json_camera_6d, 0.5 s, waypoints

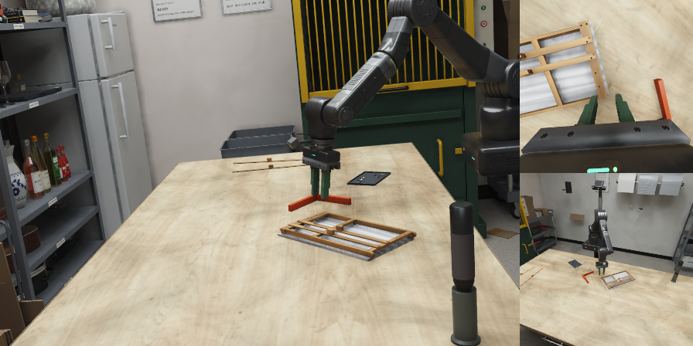R 164 53 1721, -1 97 22, -52 -19 83, 33. Base. Camera 1312, -11 -97 -24
{"arm": {"position": [0.164, 0.053, 1.721], "rotation": [-0.853, 0.109, -0.511, -0.522, -0.194, 0.830], "gripper": 0.033}, "base": [0.000, 0.000, 0.000]}

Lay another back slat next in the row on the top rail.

{"arm": {"position": [0.128, 0.013, 1.903], "rotation": [-0.921, -0.021, -0.390, -0.372, -0.259, 0.892], "gripper": 0.033}, "base": [0.000, 0.000, 0.000]}
